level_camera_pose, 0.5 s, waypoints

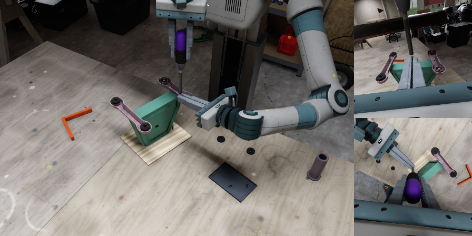R 14 530 815, 0 100 -1, -98 0 19, 33. L 21 698 806, -69 22 69, 70 0 71, 2. Base. Camera 976, 0 70 72, 100 0 0
R503632454500600499402500519033 L505674452431522569570500571002 B500500500

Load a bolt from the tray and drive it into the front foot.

R504634454500600500402500519023 L505674452431522569570500571000
